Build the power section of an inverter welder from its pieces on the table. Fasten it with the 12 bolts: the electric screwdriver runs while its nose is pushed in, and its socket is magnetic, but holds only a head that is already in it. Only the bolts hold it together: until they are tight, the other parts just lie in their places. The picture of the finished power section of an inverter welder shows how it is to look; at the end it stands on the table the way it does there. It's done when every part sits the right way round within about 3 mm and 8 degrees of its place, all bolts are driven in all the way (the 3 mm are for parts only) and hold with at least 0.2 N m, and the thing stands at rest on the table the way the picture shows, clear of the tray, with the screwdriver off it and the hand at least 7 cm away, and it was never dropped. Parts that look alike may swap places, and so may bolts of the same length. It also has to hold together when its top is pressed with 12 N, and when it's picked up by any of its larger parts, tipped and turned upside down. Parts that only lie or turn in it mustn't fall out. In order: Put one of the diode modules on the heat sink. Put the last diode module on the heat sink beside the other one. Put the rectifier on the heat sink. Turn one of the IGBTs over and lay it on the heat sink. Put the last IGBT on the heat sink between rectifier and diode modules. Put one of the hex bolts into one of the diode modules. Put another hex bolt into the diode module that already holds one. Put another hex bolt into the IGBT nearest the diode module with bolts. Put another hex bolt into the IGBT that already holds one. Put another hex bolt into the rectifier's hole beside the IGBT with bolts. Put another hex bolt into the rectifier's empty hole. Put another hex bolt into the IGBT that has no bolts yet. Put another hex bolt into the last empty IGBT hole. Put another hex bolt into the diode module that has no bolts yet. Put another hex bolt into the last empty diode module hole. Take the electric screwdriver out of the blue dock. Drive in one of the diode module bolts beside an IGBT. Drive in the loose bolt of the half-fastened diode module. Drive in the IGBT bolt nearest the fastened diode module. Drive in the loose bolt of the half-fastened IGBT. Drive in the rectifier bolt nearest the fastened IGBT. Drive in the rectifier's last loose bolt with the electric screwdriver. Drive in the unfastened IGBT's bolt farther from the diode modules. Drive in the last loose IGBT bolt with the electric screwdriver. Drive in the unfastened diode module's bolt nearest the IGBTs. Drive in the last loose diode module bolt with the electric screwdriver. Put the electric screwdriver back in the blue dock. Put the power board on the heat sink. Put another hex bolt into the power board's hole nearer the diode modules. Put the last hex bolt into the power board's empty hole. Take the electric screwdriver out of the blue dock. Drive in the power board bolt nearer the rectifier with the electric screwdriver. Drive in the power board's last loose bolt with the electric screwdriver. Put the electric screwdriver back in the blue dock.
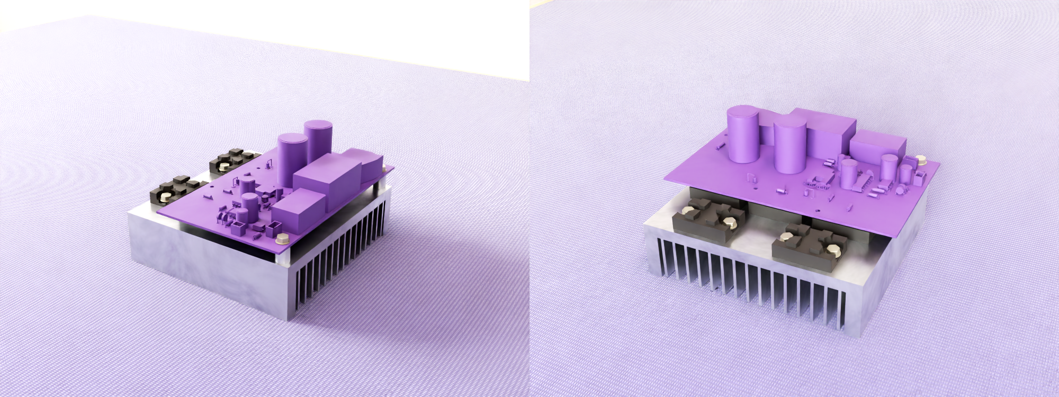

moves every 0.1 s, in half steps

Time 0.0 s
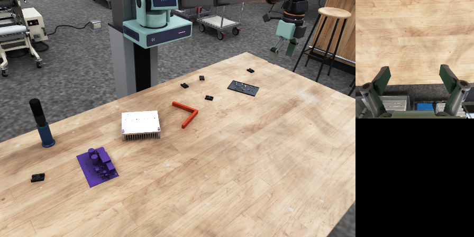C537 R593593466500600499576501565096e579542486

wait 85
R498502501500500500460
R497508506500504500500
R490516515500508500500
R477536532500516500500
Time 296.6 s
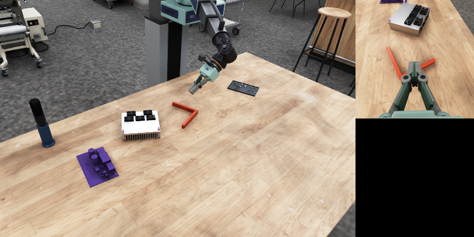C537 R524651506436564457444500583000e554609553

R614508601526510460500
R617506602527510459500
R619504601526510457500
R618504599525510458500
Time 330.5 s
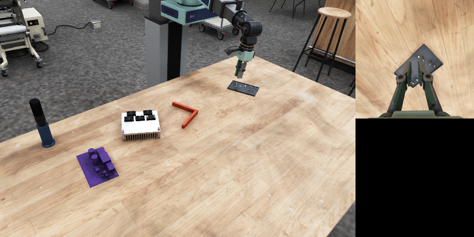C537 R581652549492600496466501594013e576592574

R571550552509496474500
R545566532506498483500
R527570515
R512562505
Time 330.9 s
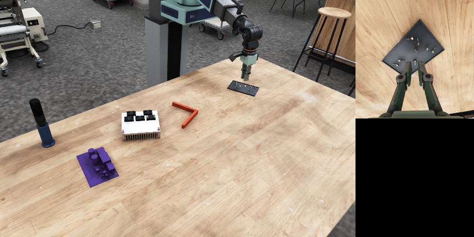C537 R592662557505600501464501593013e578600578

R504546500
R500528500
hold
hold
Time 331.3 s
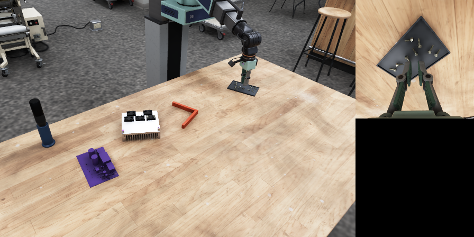C537 R593667557506600501464501593013e578605578

hold
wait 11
R500496500
R500486500
R502476499501506502503
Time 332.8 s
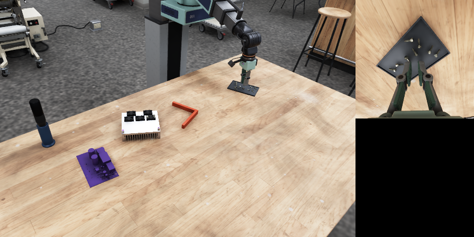C537 R593667557506600501464501593013e578604578

R503472501502518503500
R507474501501534506500
R510484501503552510496
R512492505504564511500
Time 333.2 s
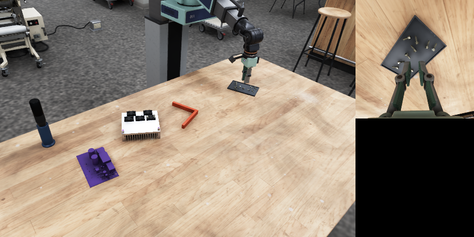C537 R593663557504600501474500597017e580601578

R514498504507574512500
R515500503509578511500
R515502503509582511500
R514502501511582512500
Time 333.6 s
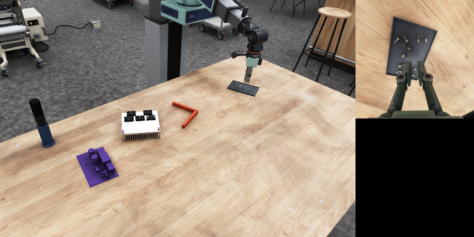C537 R595663558499600504514496599013e584601576

R513504502513582511500
R514504501514582508500
R515504503513582507500
R518504504515582506500
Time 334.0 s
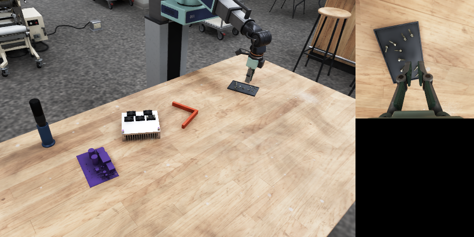C537 R598663558498599513561491579013e587602572

R518504504515582503500
R516506505514578501500
R514510504513568499500
R511516503512552500500
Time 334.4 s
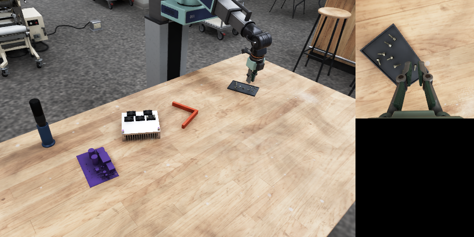C537 R600664559503598519586488550013e587604569

R507524501507534501500
R504524500504520500500
R502518499
hold
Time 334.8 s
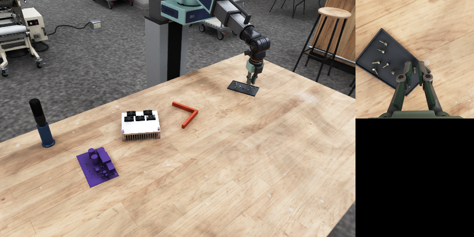C537 R601668559507597522594486531013e586607568

hold
hold
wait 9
R502502499501500497500
R502504499502498496500
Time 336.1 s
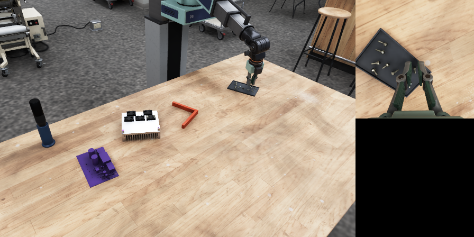C537 R601668559507597522594486531013e586607568

R502506499
R500508500
R500512500
R500514500
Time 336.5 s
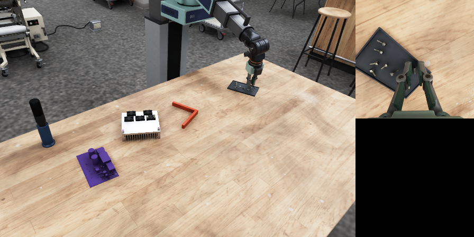C537 R602669559509597523594484532013e586609567

R500514500
R500514500
R500514500
R500500500
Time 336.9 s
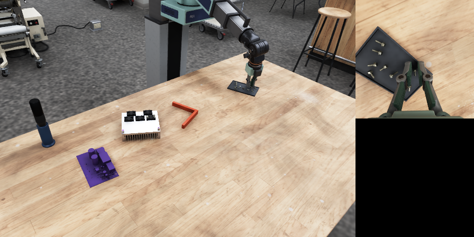C537 R602671559509597523593484532013e586610567

hold
hold
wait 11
R500500500500500500487
hold
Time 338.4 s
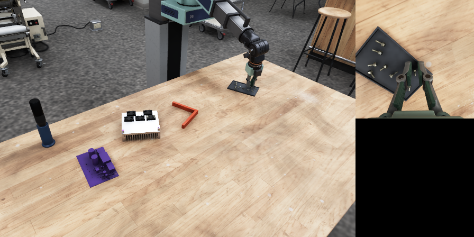C537 R602671559509597523593484532013e586610567

hold
hold
hold
hold
R500496500
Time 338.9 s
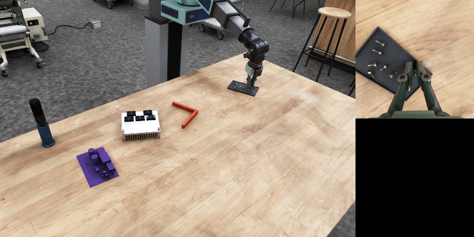C537 R602671559509597523593484532008e586610567

R500486500
R500466500
R498442501
R491422496501496502500
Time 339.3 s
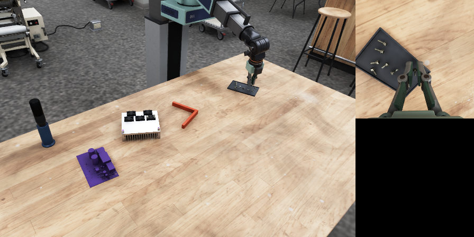C537 R602667559509597523593484532008e585606567

R475414484504488502500
R452424468506476503500
R424446447508464507500
R400470433510452510500
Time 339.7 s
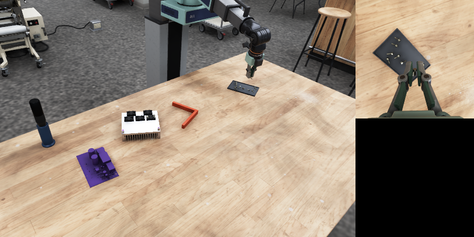C537 R596655555504596526590485541008e582596562

R385484423511446512500
R378494418512442514500
R374496415512440516500
R373498413510440517500
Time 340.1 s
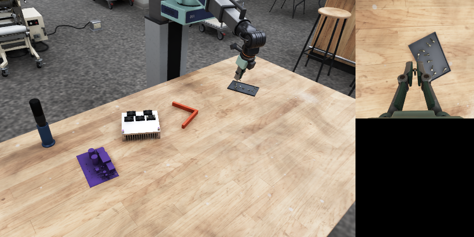C537 R577653542489594531575487565008e575596548

R373500413510442517500
R374500411509444520500
R376500411508446523500
R379498412508450526500
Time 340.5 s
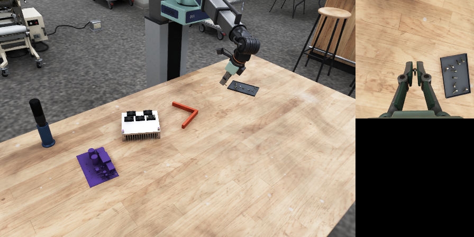C537 R558652528471591530553489584008e567597535

R375498412508454530500
R372498412509456532500
R370496408508460535500
R371494405506464536500
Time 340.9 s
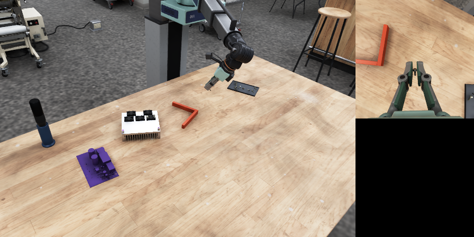C537 R538652514450583525533492594008e560601524

R368492405504468539500
R365494404504470544500
R364496407505474545500
R367498407504478548500
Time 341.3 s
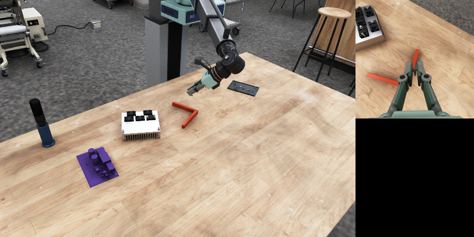C537 R517651499430569517519494598008e552607514

R370500408502482549500
R373500409502484552500
R377502409500484553500
R380502409500486553500
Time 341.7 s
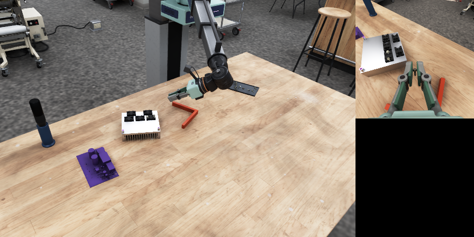C537 R497650485413548512511496599008e543618503

R384498409500486553500
R389502413499488551500
R403514426500490544500
R424526442499492535500
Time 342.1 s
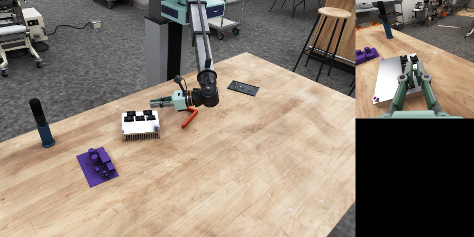C537 R480651472403523506506499600008e533631492

R453536465498494522500
R474534483498496513500
R489526493
R496514498
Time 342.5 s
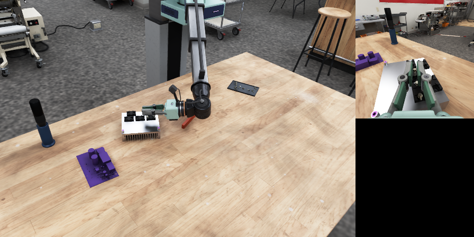C537 R474655467401513504504500600008e529641489

hold
hold
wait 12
R500502500
R501504502
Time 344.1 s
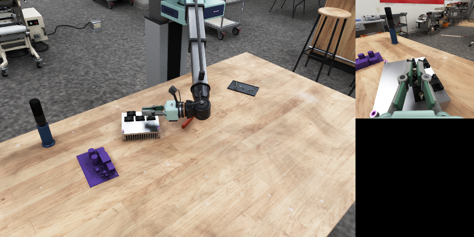C537 R474656467401513503503500600008e528641489

R501508502
R501510502
R500514500
R500514500
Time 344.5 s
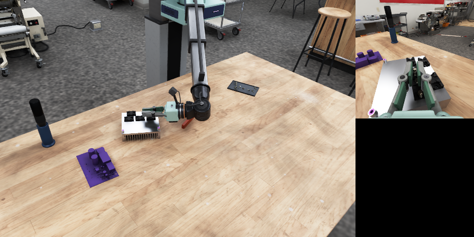C537 R474658467401513503503500600008e529643489

R500514500
R500512500
R500510500
R500510500
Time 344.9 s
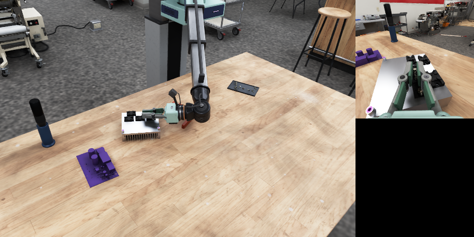C537 R474660467401513503503500600008e529644489

R500510500
R500510500
R500510500
R500500500
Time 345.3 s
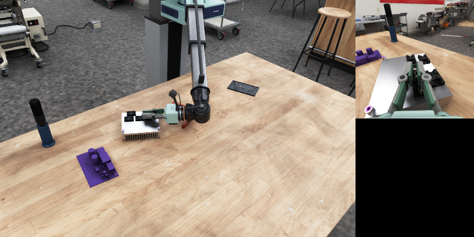C537 R474660467401512503503500600008e529645489

hold
hold
hold
hold
hold
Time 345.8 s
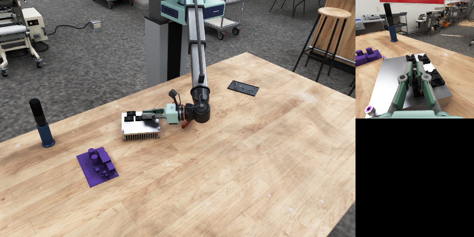C537 R474660467401513503503500600008e529645489

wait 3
R500500500500500500514
R500500500500500500505
hold
hold
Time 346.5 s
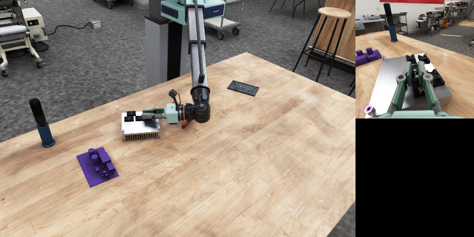C537 R474660467401513503503500600013e529645489

hold
hold
hold
hold
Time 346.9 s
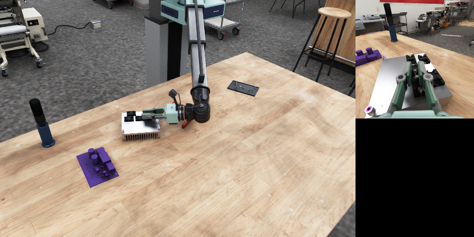C537 R474660467401513503503500600013e529645489

hold
hold
hold
hold
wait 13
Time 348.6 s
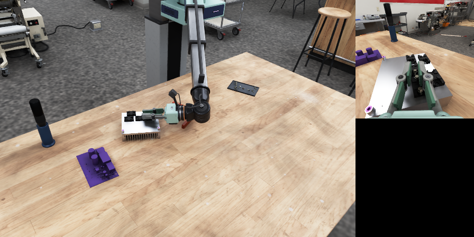C537 R474660467401513503503500600013e529645489

hold
hold
hold
hold
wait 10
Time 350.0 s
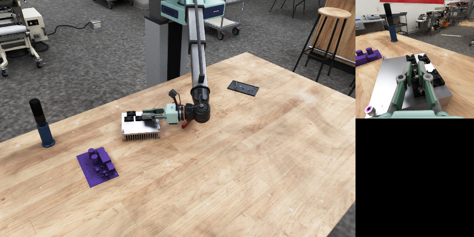C537 R474660467401513503503500600013e529645489

hold
hold
hold
hold
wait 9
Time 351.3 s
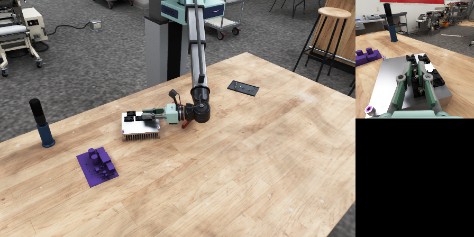C537 R474660467401513503503500600013e529645489

hold
hold
hold
hold
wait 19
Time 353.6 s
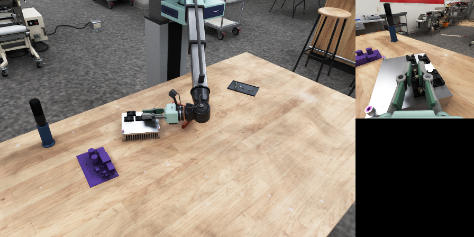C537 R474660467401513503503500600013e529645489

hold
hold
hold
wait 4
R500496500
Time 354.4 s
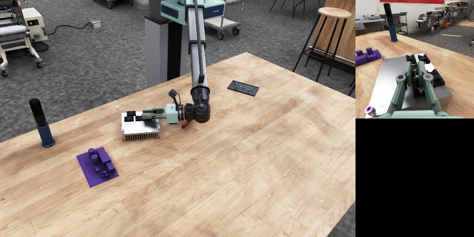C537 R474660467401513503503500600013e529645489

R500486500
R506472503
R517456509501502493500
R538448522501504486500
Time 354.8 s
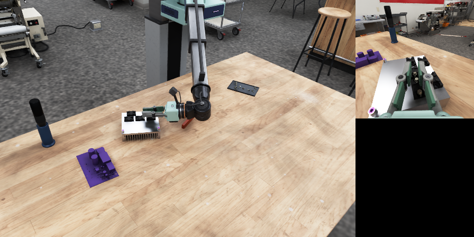C537 R475657468401514503503500600013e529641489

R564452540500508472500
R588466558500510463500
R606486573499512454500
R614498580498514451500
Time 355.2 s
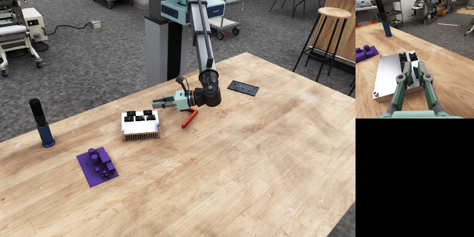C537 R486651475405531508508499600013e538627495

R616508584497516449500
R621510583497516449500
R622510585497516449500
R623508584497518449500
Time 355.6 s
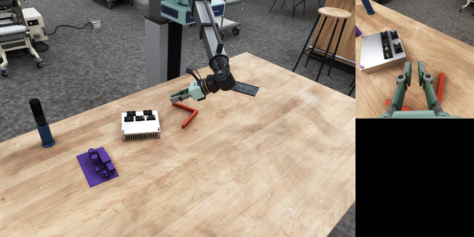C537 R502652487416552513514498599013e547616505

R622506582495520450500
R621504581494524453500
R620502579493526456500
R617500581493530458500
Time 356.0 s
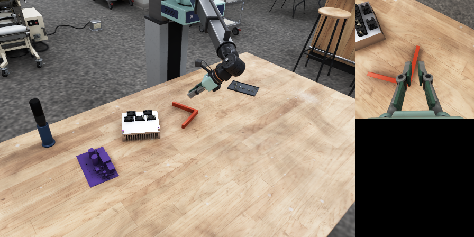C537 R523653502437575520525496597013e555606514

R619500584492532461500
R621498583491536464500
R625496583491538468500
R629494581490542471500
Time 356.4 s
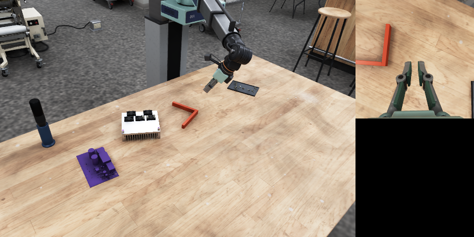C537 R540653513454585525539494592013e561600524

R628496579490544474500
R626498580492548477500
R625500583491550480500
R625500583492552482500
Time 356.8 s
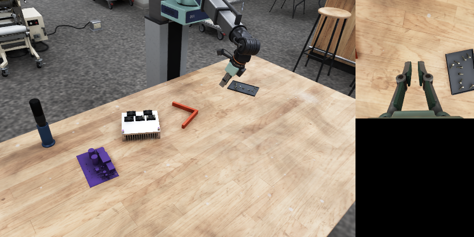C537 R562652528475592529561492579013e569597535

R622498582493556483500
R621496581492556486500
R620496579493558488500
R620496579491558489500
